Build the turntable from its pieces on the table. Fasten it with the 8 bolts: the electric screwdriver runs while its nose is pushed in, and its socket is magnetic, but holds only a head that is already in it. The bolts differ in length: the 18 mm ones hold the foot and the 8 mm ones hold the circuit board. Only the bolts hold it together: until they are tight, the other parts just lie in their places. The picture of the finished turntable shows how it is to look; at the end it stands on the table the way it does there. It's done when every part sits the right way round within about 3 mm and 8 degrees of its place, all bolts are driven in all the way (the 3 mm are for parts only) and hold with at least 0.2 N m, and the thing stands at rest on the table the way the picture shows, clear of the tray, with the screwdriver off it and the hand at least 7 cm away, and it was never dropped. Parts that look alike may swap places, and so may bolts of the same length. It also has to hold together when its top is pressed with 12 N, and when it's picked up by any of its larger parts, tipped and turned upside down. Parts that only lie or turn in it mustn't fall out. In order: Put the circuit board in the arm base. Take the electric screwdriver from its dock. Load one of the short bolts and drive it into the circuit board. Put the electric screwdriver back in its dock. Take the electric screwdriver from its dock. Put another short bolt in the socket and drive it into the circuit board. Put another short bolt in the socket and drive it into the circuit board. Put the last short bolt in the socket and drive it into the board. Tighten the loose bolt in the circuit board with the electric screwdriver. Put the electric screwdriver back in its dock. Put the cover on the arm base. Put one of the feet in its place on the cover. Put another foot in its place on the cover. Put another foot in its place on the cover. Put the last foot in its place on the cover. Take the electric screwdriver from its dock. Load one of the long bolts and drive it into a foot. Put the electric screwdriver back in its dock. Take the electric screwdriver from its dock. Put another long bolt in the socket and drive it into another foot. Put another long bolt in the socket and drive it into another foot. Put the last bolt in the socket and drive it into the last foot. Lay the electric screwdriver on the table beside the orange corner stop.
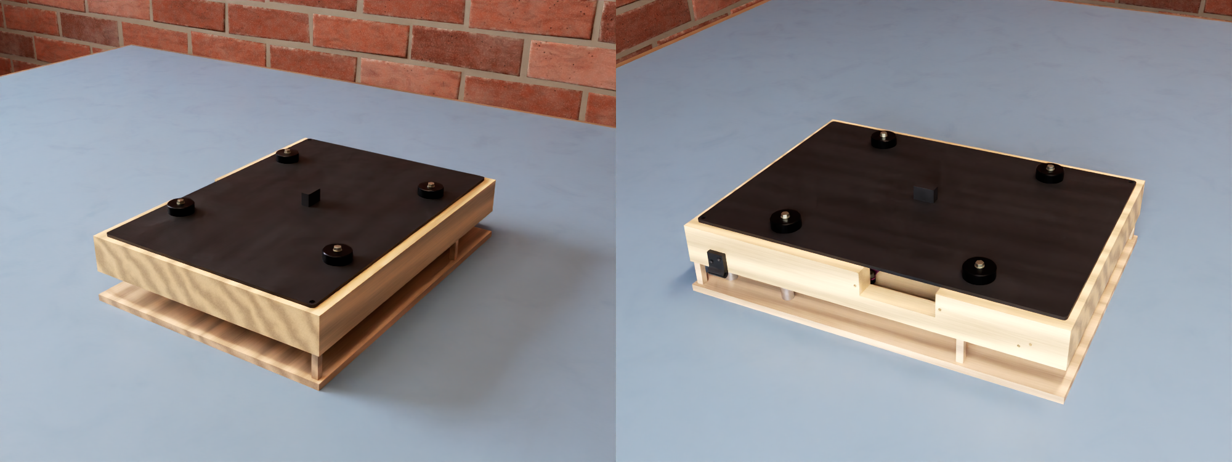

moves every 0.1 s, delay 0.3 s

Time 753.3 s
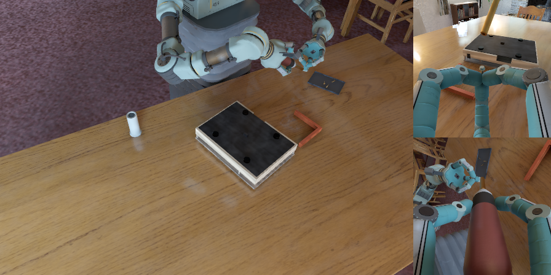C550 R574674484562563547445578469025t500479644i523512646m487507643e476667469 L604702512453511412421449535000t500508632i506496632m494496632e632698635

Rt502523487
Rt502523487
Rt502523487
Rt502523487
Rt502523487
Rt502523487
Rt502523487
Rt502523487
Rt502523487
Rt502523487
Rt502523487
Rt502523487i469473473
Rt502523487
Rt502523488
Rt502523488
Rt502523488
Rt502523488
Rt502523487
Rt502523487
Rt502523487
Rt502523487
Rt502523487
Rt502523487
Rt502523487
Rt502523488
R501495504498500502500t502523488
R505491507496499504500t502523487
R511484514492498508500t502523487
R516478519489496511500t502523487
R520474523486496514500t502523487
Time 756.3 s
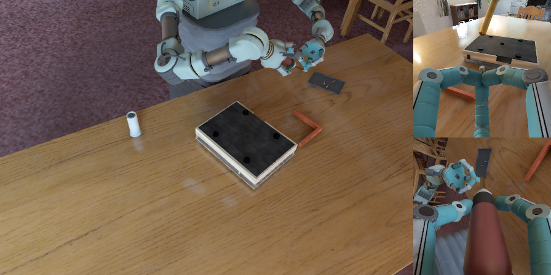C550 R574674483562563547445577469025t500479644i523512646m487507643e476667469 L603702512453511412421450536000t500508632i506496632m494496632e632699635

R522473526484495516500t502523487
R523474528483495517500t502523487
R524477529483495518500t502523487
R525480530483495518500t502523488
R526483531483495517500t502523488
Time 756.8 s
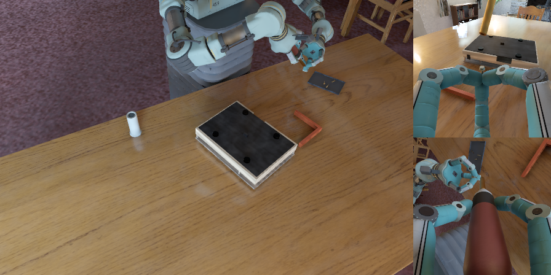C550 R580667490549578539436563456025t500479644i523512646m487507643e488652469 L603702512453511412421450536000t500508632i506496632m494496632e632699635

R526486532483495517500t502523488
R525489532483495516500t502522488
R523493531484496515500t502523488
R521496528485496514500t502523488
R518499524488497512500t502523488
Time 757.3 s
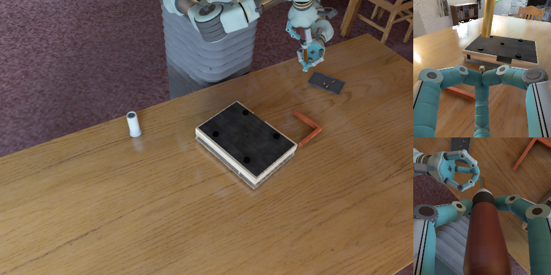C550 R590660501526594522427533440025t500479645i523512646m487507643e510629478 L604702512453511412421450536000t500508632i506496632m494496632e632699635

R515500520490497510500t502522488
R512500516492498507500t502522488
R508499512494498505500t502523488
R504498508496499503500t502523488i468474473
Rt502522488
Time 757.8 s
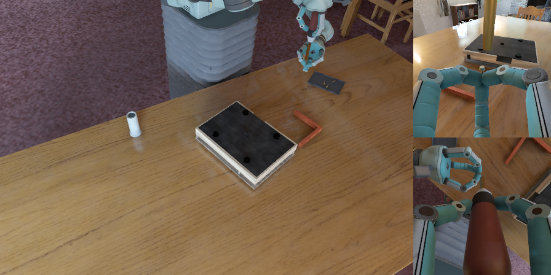C550 R598660511505600504427506432025t500479645i523512646m487507643e528616494 L604702513453511412421450536000t500508632i506496632m494496632e632699635

R499498502t502522488
Rt502522488
Rt502523488
Rt502523488
Rt502522488m512493492
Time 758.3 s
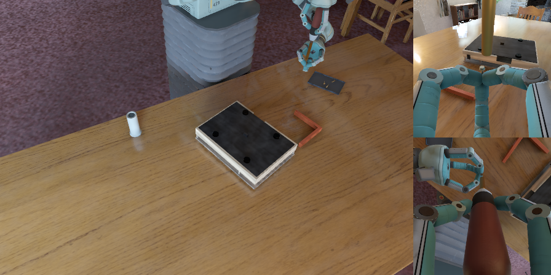C550 R601660514500600498428499431025t500479645i523512646m487507643e533613500 L604702512453511412421450536000t500508632i506496632m494496632e632699635

Rt502522488
Rt502522488
Rt502522488
Rt502522488
Rt502522488
Rt502522488
Rt502522488
Rt502522488
Rt502522488
Rt502523488
Rt502523488
Rt502522488
Rt502522488
Rt502522488
Rt502523488
Rt502523488
Rt502522488
Rt502522488
Rt502522488
Rt502523488
Rt502523488
Rt502522488
Rt502522488
Rt502522488m512493493
Rt502523488
Rt502523488
Rt502522488
Rt502522488
R500499500t502522488
R502502500t502523488
R504505500t502523488
R503507500t502522488
R501506500t502522488
R499505500499501500500t502522488 L499498500
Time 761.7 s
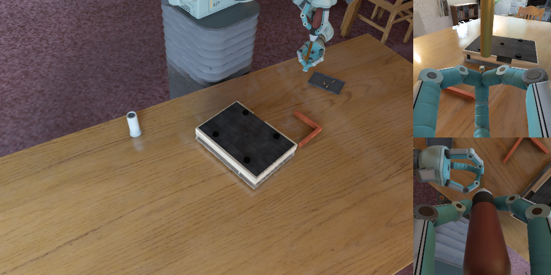C550 R601660514500600498428499431025t500479645i523512646m487507643e534614501 L604702512453511412421450536000t500508632i506496632m494496632e632699635

R498503500t502523488
Rt502523488
R498499501500500500500t502522488
Rt502522488
Rt502522488
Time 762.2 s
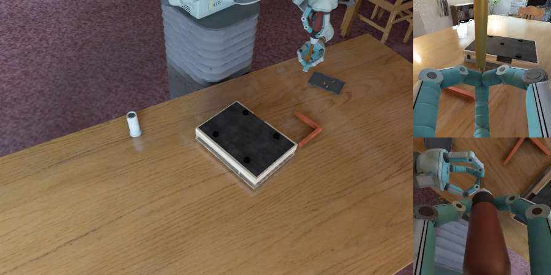C550 R603664514500600497428498431025t500479645i523512646m487507643e535615501 L604702512453511412421450536000t500508632i506496632m494496632e632699635

Rt502523488
Rt502523488
Rt502522488
Rt502522488
Rt502522488
Rt502523488
Rt502523488
Rt502523488
Rt502522488
Rt502522488
Rt502523488
Rt502523488
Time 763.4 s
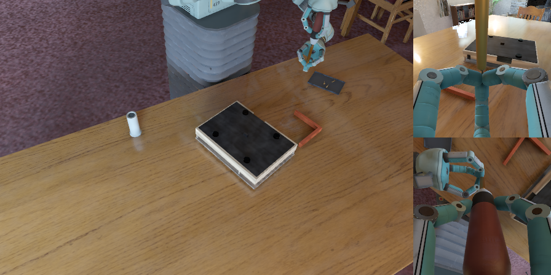C550 R603664514500600498428498431025t500479645i523512646m487507643e535616501 L604702512453511412421450536000t500508632i506496632m494496632e632699635

Rt502523488
Rt502522488
Rt502522488
Rt502523488
Rt502523488
Rt502523488
Rt502522488
Rt502522488
Rt502523488
Rt502523488
Rt502523488
Rt502522488i468475473
Rt502522488
Rt502523488
R497498500t502523487
Rt502523487i468474473
R496498500t502523487
Rt502523488
Rt502522488
Rt502522488
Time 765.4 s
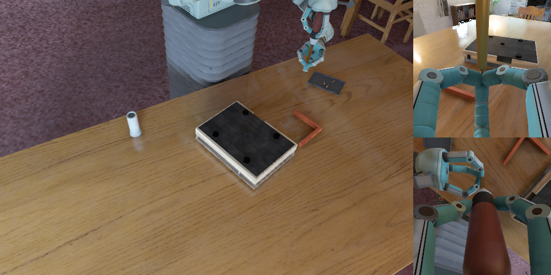C550 R603664514500600498428498431025t500479645i523512646m487507643e535616501 L604702512453511412421450536000t500508632i506496632m494496632e632699635

Rt502523488
Rt502523487
Rt502523488
Rt502523488
Rt502523488
Rt502523488
Rt502523488
Rt502523488i469474474
Rt502523488
Rt502523488
Rt502523487i468474473
Rt502523487
R498497500t502523488
Rt502523488i469474474
Rt502523488
Rt502523488
